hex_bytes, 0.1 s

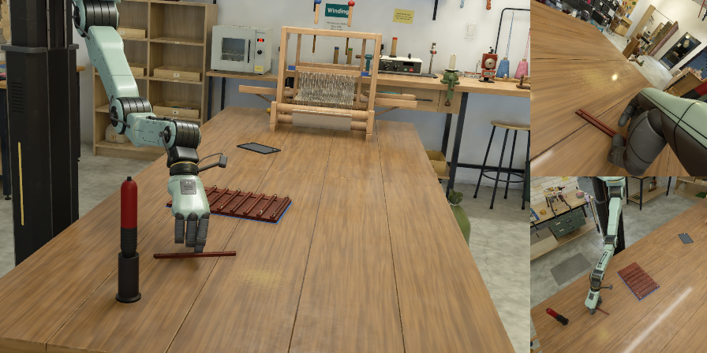R -119 548 1281, 1 100 0, 24 0 -97, 8, tips 22 37 128, 23 76 131, 8 53 89, -14 49 80. Base. Camera 566, 2 28 96, 100 -7 0

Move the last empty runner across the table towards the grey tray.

80880082E810870801EE1800800800800800800800800800800800800800800800
